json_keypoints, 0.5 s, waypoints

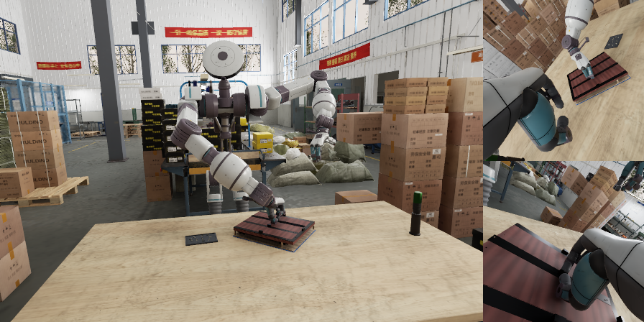R 510 200 50, -15 21 -97, -69 68 26, 0, tips 25 44 133, 27 67 135, 9 56 78. L 329 469 293, 13 0 -99, -82 57 -11, 8, tips 24 -38 133, 26 -79 135, 9 -54 93. Base. Camera 1887 -156 630, -97 13 -19, 14 99 -3
{"right": {"points": [529.0, 175.1, 165.4, 517.3, 193.4, 47.0, 503.6, 207.0, 52.2], "thumb": [24.7, 44.5, 132.6], "index": [27.5, 67.2, 135.2], "middle": [8.9, 56.3, 78.2]}, "left": {"points": [313.7, 469.4, 411.9, 317.3, 477.0, 291.3, 340.4, 460.9, 294.3], "thumb": [24.0, -37.6, 132.9], "index": [26.4, -78.5, 135.4], "middle": [9.0, -54.1, 93.0]}, "base": [0.0, 0.0, 0.000]}

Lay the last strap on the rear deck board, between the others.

{"right": {"points": [529.2, 179.9, 165.4, 521.2, 194.9, 46.2, 507.3, 208.6, 50.5], "thumb": [24.8, 51.8, 129.6], "index": [29.8, 59.1, 130.8], "middle": [8.9, 55.5, 78.5]}, "left": {"points": [314.7, 469.4, 411.9, 318.2, 477.1, 291.4, 341.3, 461.0, 294.4], "thumb": [23.9, -36.9, 133.7], "index": [26.3, -78.0, 135.4], "middle": [9.0, -54.1, 92.3]}, "base": [0.2, -0.3, 0.000]}
